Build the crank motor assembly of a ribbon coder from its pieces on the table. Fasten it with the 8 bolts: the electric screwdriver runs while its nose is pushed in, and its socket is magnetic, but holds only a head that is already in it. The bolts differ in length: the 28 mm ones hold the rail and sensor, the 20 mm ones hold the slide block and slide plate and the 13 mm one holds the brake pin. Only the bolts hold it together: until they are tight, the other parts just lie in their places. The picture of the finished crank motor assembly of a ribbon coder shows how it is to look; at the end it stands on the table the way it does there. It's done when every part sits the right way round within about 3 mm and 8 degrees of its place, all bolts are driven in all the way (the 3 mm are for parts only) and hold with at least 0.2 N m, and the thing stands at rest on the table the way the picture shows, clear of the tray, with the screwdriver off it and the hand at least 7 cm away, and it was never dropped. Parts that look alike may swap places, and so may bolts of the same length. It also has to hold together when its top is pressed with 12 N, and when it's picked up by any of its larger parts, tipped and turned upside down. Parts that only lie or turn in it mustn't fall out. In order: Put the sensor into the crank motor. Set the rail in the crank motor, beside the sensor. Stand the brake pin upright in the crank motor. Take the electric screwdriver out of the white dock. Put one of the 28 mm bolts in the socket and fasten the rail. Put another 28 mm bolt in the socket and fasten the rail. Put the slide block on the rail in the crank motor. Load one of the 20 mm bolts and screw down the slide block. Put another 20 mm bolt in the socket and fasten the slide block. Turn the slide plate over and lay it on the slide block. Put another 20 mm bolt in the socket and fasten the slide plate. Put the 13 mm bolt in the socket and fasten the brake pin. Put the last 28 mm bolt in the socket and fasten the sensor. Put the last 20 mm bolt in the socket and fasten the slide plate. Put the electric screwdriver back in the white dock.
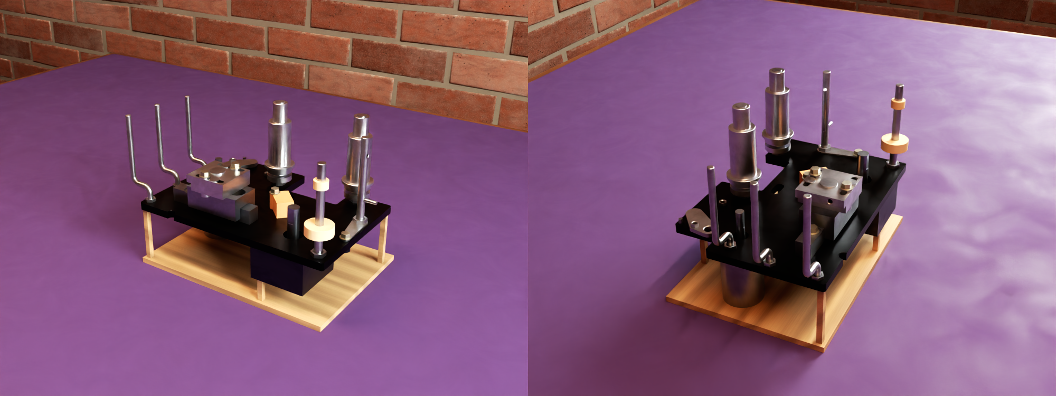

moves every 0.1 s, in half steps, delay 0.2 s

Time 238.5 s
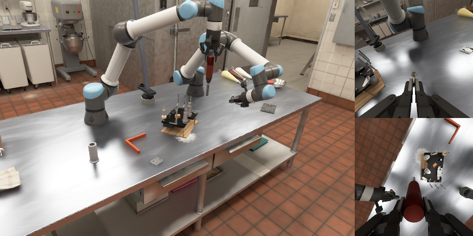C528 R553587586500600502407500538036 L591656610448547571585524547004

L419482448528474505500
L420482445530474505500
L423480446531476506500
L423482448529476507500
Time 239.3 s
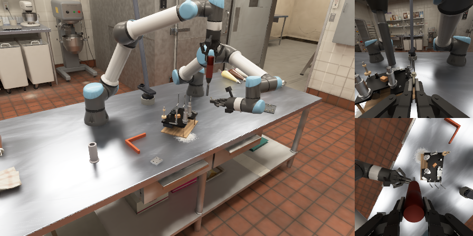C528 R553587586500600502407500538036 L559648588424517563564503577004

L485496489505494502500
L494498496
hold
hold
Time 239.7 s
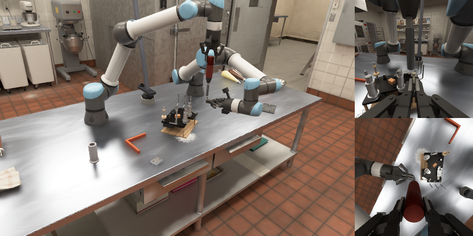C528 R552587586500600502407500538036 L555647586421513560560500580004

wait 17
R501498502
R502504506
R506508508
R504510505
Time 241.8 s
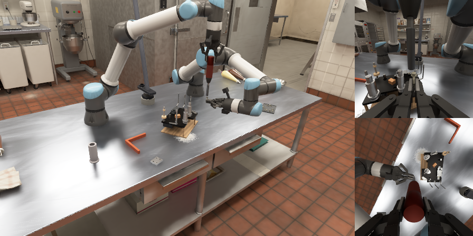C528 R553587586500600502407500538036 L555647586421513559560500580004

R501508502
R498504501
R498500501500496500500
R500500500500482500500
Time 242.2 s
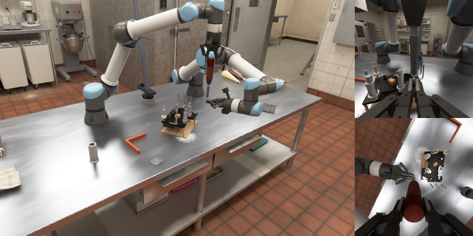C528 R553589587500600502407500538036 L555647586421513559560500580004

R500500500500468500500
R499500498500464500500
R499500498500462500500
R502500499500462500500 L500498500
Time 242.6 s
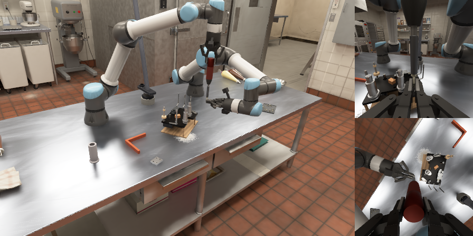C528 R553589587500600502402500519036 L555647586421513559560500580004

R502500499500462500500
R502500499500462500500
R502500499500462500500
R503498501500462500500
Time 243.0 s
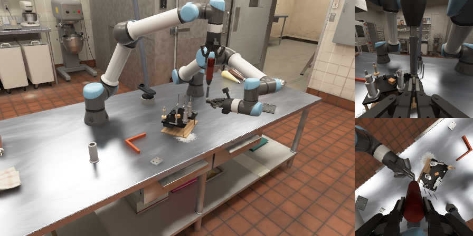C528 R553590587499600502401500489036 L555646586421513559560500580004

R501496502500462500500
R501496502500462500500
R500496500502462499500
R502498499502462499500
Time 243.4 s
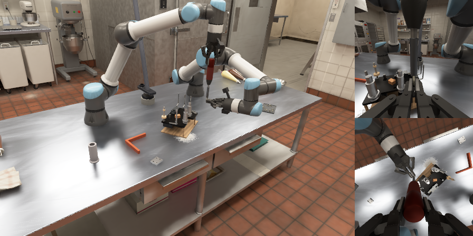C528 R554590587498600502408499461036 L555646586421513559560500580004

R500496500500462500500
R500496500499462498500
R500496500501464497500
R502496499502464499500
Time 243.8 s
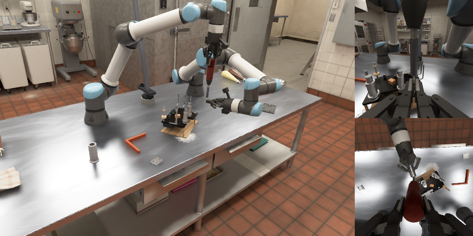C528 R554590587498600502423500436036 L555646586421513559560500580004

R503496501500466500500
R501498502499480498500
R501500502
R502500499
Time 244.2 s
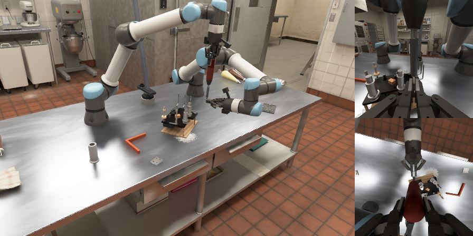C528 R554590587497600501440500420036 L555647586421513559560500580004

hold
hold
hold
hold
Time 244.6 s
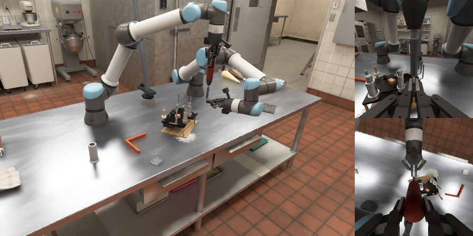C528 R554590587497600502440500420036 L555647586421513559560500580004

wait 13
L498500501500500500514
L498500501500500500512
hold
R498498501
hold
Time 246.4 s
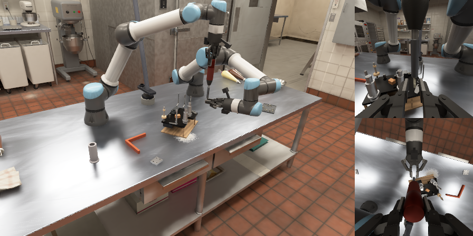C528 R554590587498600502440500420036 L555647586421513560560500580018

hold
hold
hold
hold
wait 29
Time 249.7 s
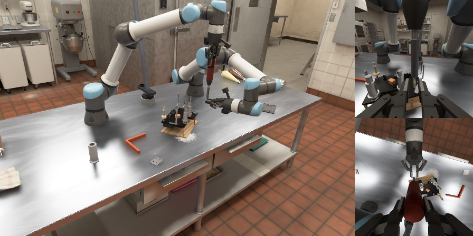C528 R554591587498600502440500420036 L555647586421513559560500580018

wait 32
R487494501 L513500495
R471488504 L531498485
R449478507500498500500 L542494495496500495500
R429474511 L540490518490500487500
R414478517500500500500 L534482538484498478500
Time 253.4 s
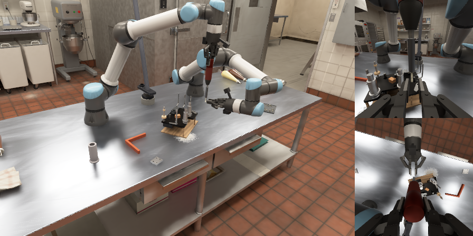C528 R550589587498600502440500420036 L560647584421514559560500580018

R405492521 L526484552479500472500
R405510521 L523482560478500468500
R410528519 L525482559478500468500
R418546517 L526482556476500469500
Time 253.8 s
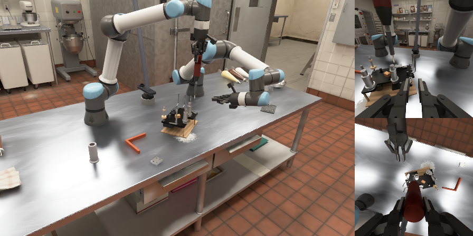C528 R531587591498600502440501420036 L566643593424533556560500580018

R430556515 L523482555476502469500
R441556510 L525482559478502468500
R453548507 L523484560478502468500
R466538506 L522484558479500470500
